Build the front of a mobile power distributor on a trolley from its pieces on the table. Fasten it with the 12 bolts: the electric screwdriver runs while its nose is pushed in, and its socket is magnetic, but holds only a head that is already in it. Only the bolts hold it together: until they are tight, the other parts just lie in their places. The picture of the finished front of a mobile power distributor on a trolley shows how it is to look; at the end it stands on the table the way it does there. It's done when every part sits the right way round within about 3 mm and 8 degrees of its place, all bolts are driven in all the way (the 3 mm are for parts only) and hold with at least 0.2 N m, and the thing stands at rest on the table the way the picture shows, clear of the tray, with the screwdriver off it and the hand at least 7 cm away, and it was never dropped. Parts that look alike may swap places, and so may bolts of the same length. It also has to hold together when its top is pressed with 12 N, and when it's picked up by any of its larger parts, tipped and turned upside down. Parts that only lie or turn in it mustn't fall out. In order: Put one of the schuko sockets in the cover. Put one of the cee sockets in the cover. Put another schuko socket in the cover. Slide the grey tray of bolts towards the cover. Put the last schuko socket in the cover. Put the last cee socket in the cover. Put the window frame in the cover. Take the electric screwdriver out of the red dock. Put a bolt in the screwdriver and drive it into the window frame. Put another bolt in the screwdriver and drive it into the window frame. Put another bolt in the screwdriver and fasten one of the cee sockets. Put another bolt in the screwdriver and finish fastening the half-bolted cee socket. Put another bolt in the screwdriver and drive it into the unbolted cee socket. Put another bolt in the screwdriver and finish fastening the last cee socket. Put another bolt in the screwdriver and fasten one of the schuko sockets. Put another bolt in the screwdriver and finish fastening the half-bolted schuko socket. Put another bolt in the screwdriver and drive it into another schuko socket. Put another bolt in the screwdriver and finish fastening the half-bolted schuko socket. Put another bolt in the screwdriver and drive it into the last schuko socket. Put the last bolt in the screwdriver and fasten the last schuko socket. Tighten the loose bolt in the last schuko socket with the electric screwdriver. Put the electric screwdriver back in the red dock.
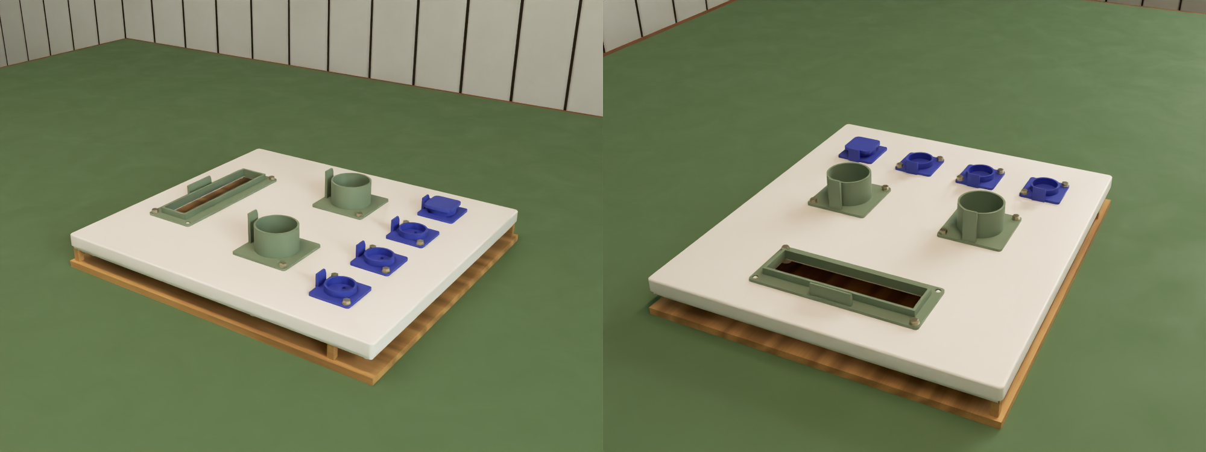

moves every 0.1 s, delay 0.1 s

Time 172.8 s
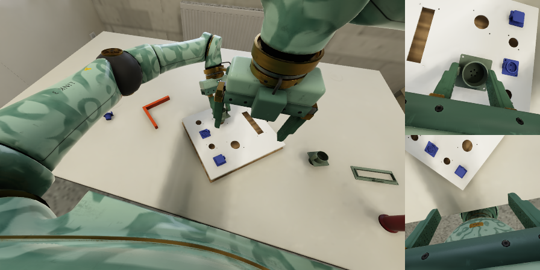C558 R519563292501600499596499473110e591515283 L514609346524581447409500458044e452549323 E515558

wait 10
L500500499
L499501499
L499503500
L499504500
L499504500
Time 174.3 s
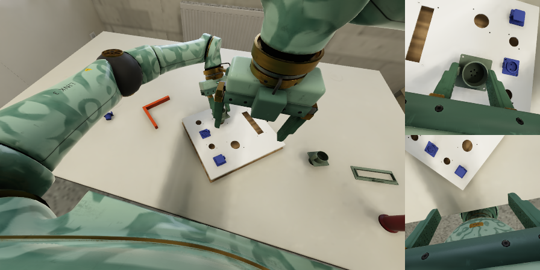C558 R519563292501600499596499474110e591515283 L514611346525581446409500458044e452550323 E515558

L499503500500501500500
L500503500
L500502500
hold
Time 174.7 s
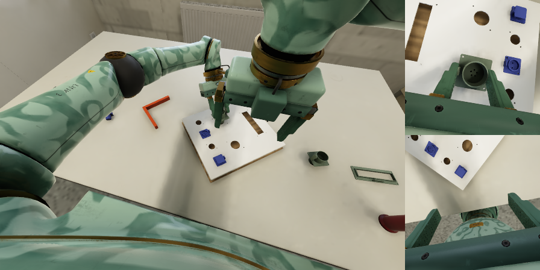C558 R519563292501600499596499473110e591515283 L513612346524581446409500459044e453550323 E515558

L499500501
hold
L499500501501500500500
L499500500502500500500
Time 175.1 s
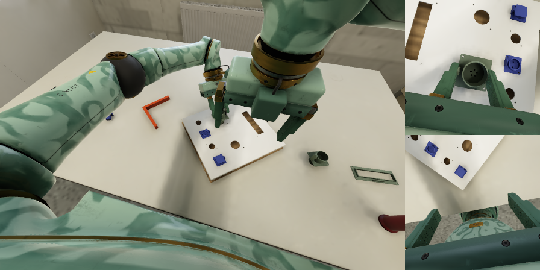C558 R519563292501600499596499473110e591515283 L513613347524581446409500459044e453550323 E515558

L500500500503500501500
L500500500504500502500
L500500500504500502500
L500500499504499502500
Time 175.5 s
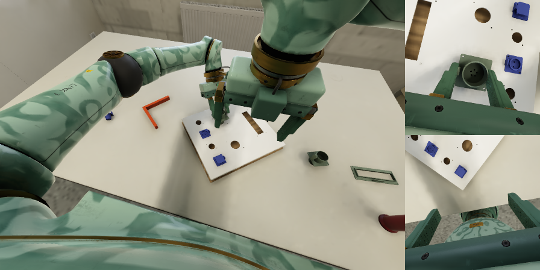C558 R519563292501600499596499474110e591515283 L513613347522584450409500459045e452550323 E515558

L500500499505499502500
L500501499505500502500
L500501499505501502500
L500502498505500502500
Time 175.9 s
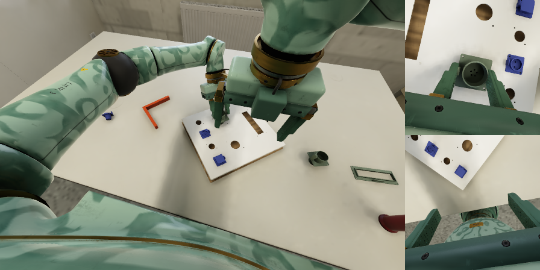C558 R519563292501600499596499473110e591515283 L514613346520588456409500459044e449549324 E515558

L500504499504500501500
L500505499502500501500
L500505499
L500505499
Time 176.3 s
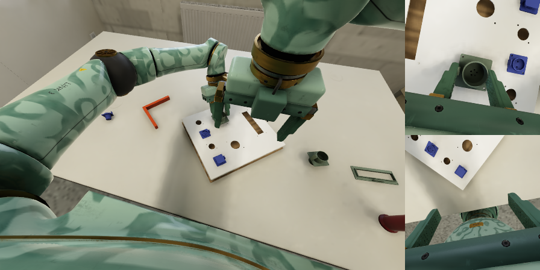C558 R519563292501600499596499473110e591515283 L514615346519590459409500459044e449550323 E515558

L500505499
L500505499
L500504499
L500504499
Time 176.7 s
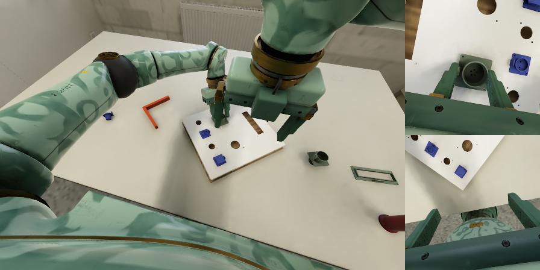C558 R519563292501600499596499473110e591515283 L514617346518590459409500459044e449551323 E515558

L500503499
L500503500
L500502500
L499503499
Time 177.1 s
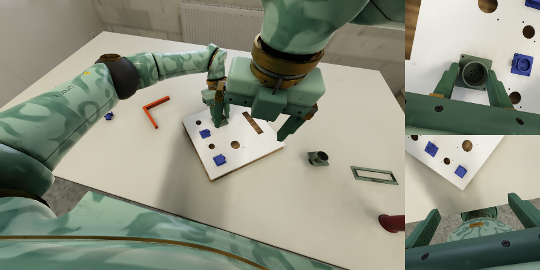C558 R519563292501600499596499474110e591515283 L514618346518590460409500459045e450552323 E515558

L499504499
L499505500
L500500500
hold
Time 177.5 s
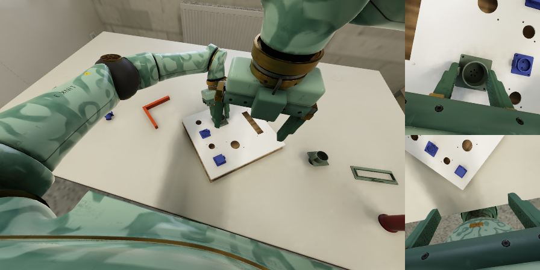C558 R519563292501600499596499474110e591515283 L514619346519589459409500459045e450552323 E515558

hold
hold
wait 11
L499500499501500500515
hold
